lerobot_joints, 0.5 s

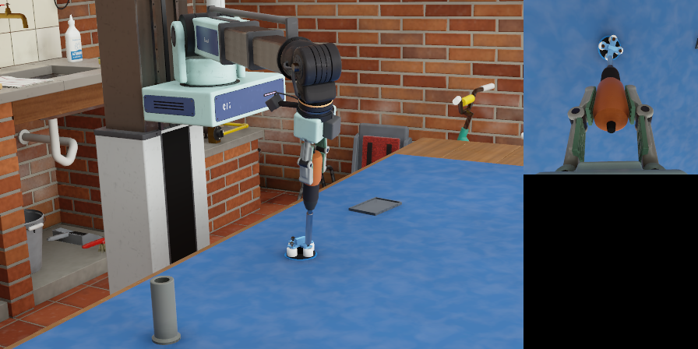R joints 39 91 175 174 4 -110 -38, 630 -449 961, -22 26 -94, 3 97 26, 37. Torso joints 677. Base. Camera 1467 -1854 1379, -55 80 -25, 83 55 -4
{"j1.pos": 38.9, "j2.pos": 90.6, "j3.pos": 175.2, "j4.pos": 173.6, "j5.pos": 3.8, "j6.pos": -110.1, "j7.pos": -38.3, "grip.pos": 39, "t1.pos": 676.6, "forward.pos": 0.0, "left.pos": 0.0, "turn_left.pos": 0.0}

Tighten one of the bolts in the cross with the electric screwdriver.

{"j1.pos": 38.1, "j2.pos": 91.4, "j3.pos": 157.1, "j4.pos": 155.5, "j5.pos": 2.7, "j6.pos": -105.8, "j7.pos": -37.9, "grip.pos": 21, "t1.pos": 676.7, "forward.pos": 0.0, "left.pos": 0.0, "turn_left.pos": 0.0}
